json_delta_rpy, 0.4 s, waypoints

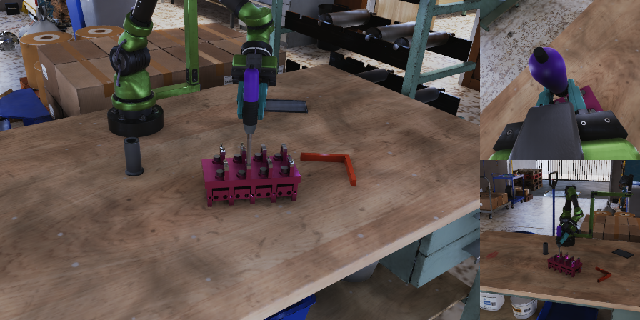R 526 60 233, 55 -46 -69, -64 -77 0, 31. Camera 1270 -463 631, -72 49 -49, 55 84 2

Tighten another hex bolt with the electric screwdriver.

{"arm": {"position": {"x": 0.0, "y": 0.0, "z": -4.0}, "rotation": {"roll": -0.2, "pitch": 0.2, "yaw": 0.0}, "grip": 0.00}}
